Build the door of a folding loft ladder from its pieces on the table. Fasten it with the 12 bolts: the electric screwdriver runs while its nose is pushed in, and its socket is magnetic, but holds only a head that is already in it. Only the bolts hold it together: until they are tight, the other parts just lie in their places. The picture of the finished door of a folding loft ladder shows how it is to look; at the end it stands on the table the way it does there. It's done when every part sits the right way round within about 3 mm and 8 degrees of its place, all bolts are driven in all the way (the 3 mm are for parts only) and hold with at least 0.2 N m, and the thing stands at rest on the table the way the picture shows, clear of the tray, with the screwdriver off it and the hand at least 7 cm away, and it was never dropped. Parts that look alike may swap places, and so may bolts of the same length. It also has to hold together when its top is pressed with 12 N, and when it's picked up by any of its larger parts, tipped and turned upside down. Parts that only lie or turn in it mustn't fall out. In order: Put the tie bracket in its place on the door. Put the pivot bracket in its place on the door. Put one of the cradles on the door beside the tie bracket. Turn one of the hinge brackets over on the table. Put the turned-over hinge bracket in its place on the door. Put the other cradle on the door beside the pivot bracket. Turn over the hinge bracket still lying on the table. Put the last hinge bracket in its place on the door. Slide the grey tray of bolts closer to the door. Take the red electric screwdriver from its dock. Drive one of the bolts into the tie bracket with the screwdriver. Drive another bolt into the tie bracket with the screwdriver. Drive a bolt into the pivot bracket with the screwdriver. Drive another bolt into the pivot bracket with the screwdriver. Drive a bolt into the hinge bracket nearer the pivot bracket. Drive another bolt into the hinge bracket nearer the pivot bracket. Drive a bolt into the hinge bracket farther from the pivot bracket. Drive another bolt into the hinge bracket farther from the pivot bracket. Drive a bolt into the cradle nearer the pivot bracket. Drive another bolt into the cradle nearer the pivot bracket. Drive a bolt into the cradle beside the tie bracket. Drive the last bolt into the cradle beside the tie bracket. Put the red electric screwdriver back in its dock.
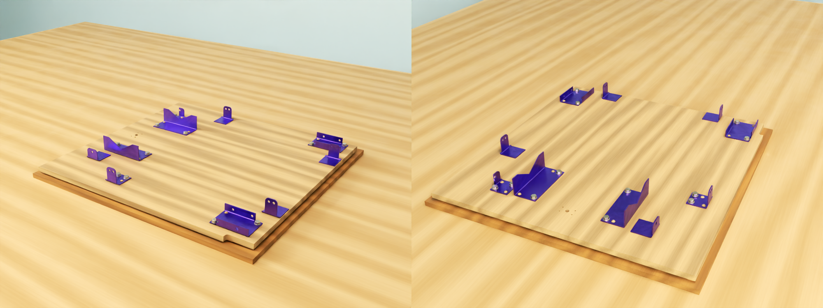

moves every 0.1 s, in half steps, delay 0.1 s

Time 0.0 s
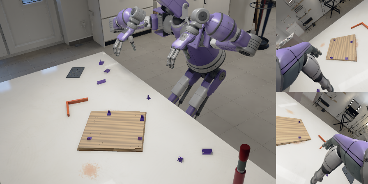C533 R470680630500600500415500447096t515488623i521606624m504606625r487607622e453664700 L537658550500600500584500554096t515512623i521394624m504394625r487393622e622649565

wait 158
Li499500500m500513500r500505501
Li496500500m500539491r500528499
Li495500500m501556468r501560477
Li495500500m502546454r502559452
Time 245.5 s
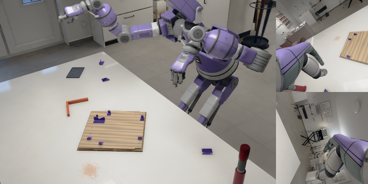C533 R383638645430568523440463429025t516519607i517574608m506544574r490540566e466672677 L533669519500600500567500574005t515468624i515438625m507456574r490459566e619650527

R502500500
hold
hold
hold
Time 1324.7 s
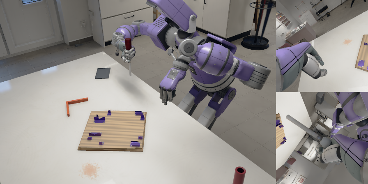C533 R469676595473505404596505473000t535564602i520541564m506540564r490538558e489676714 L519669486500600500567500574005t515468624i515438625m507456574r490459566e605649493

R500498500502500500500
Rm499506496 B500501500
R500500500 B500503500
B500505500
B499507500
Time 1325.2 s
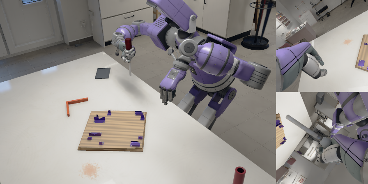C533 R470676595473506404596505473000t535564602i520541564m505540564r490538559e489675713 L519669485500600500567500574005t515468624i515438625m507456574r490459566e606649493

B499508500
B499510500
Rr500502497 B500512500
B499514500
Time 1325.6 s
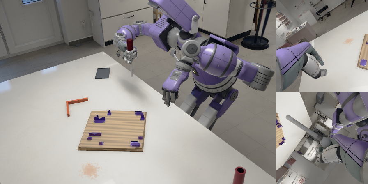C533 R472676592473505404596505473000t535564602i520541564m505540564r490538559e492675711 L522669482500600500567500574005t515468624i515438625m507456574r490459566e608649490

B499516500
Rm501507496 B499517500
B499519500
B499521500
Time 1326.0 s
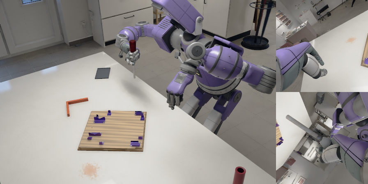C533 R476676587473506404596505473000t535564602i520541564m506540564r490538558e495675705 L526669477500600500567500574005t515468624i515438625m507456574r490459566e611649485

B498523500
B498524500
B498525500
B498527500
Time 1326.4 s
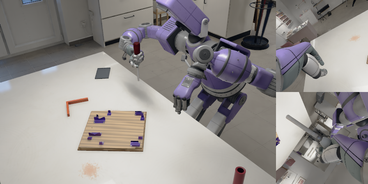C533 R482676579473505404596505473000t535564602i520541564m506540564r490538558e501675698 L532669469500600500567500574005t515468624i515438625m507456574r490459566e617649478

B498529500
Rr500502498 B498530500
Rm499507497 B498531500
B498533500
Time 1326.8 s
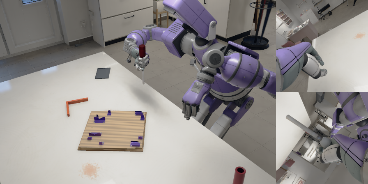C533 R489676569473505404596505473000t535564602i520541564m506540564r490538558e508675688 L539669459500600500567500574005t515468624i515438625m507456574r490459566e624649468

B498533500
B498535500
Rm500506496 B498536500
B498537500
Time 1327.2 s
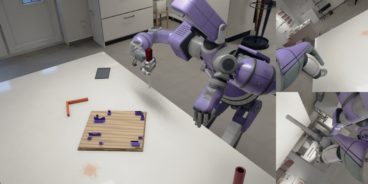C533 R497676557473505404596505473000t535564602i520541564m505540564r490538559e516675677 L547669448500600500567500574005t515468624i515438625m507456574r490459566e632649457

B498537500
B497538500
B497539500
B497540500
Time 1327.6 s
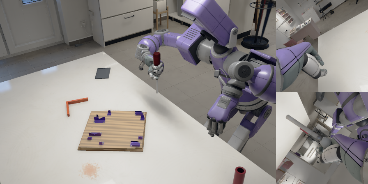C533 R507676545473506404596505473000t535564602i520541564m505540564r490538559e526675664 L557669435500600500567500574005t515468624i515438625m507456574r490459566e642649444

B498542500
B497542500
Rm501506496 B497542500
B497542500
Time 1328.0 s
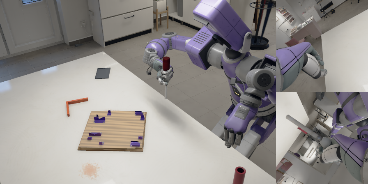C533 R517676531473506404596505473000t535564602i520541564m505540564r490538559e536675651 L567669421500600500567500574005t515468624i515438625m507456574r490459566e652649430

B498542500
B497543500
B497542500
B497543499
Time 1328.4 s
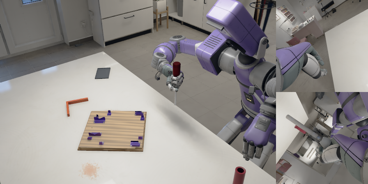C533 R528676516473506404596505473000t535564602i520541564m506540564r490538559e546675636 L577669407500600500567500574005t515468624i515438625m507456574r490459566e662649416

B498542499
B497542500
Rm499507496 B497543500
B497542500
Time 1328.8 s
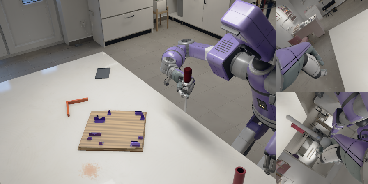C533 R538676502473506404596505473000t535564602i520541564m506540564r490538559e557675622 L588669392500600500567500574005t515468624i515438625m507456574r490459566e673649402

B498541500
B497541500
B497540500
B497540500
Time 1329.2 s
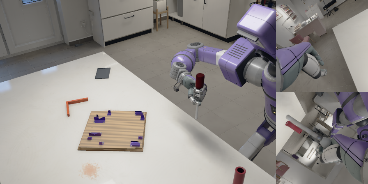C533 R549676488473506404596505473000t535564602i520541564m505540564r490538559e568675608 L598669378500600500567500574005t515468624i515438625m507456574r490459566e683649388

B498539500
Rr499501497 B498538500
B498538500
B497536500
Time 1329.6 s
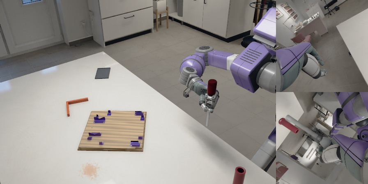C533 R558676475473506404596505473000t535564602i520541564m505540564r490538558e577675595 L608669365500600500567500574005t515468624i515438625m507456574r490459566e693649374

Rr500502497 B497536500
Rm501507497 B498534500
B498534500
B498532500
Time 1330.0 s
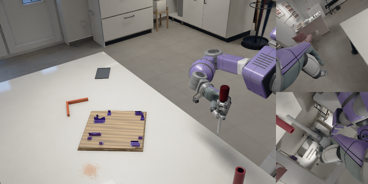C533 R567676463473505404596505473000t535564602i520541564m506540564r490538558e586675583 L617669353500600500567500574005t515468624i515438625m507456574r490459566e702649362

Ri501506494 B498530500
B498529500
Rm500506496 B498528500
B498527500
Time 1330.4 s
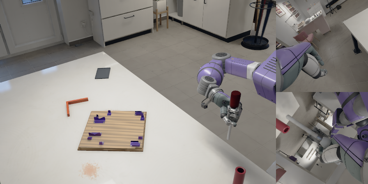C533 R575676453473506404596505473000t535564602i521541564m506540564r490537558e594675572 L625669343500600500567500574005t515468624i515438625m507456574r490459566e710649352

Rr500502498 B499526500
B499524500
B499521500
Rm499507497 B498520500
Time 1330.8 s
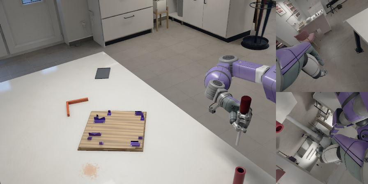C533 R581676444473506404596505473000t535564602i521541564m506540564r490538558e600675563 L631669334500600500567500574005t515468624i515438625m507456574r490459566e716649343

B498518500
B499517500
B499515500
B499513500
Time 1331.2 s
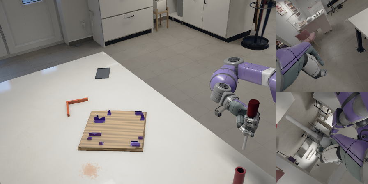C533 R586676438473506404596505473000t535564602i521541564m505540564r490538559e605675557 L635669328500600500567500574005t515468624i515438625m507456574r490459566e721649337

Ri501507494m500506496 B499511500
B500510500
B500508500
B500506500
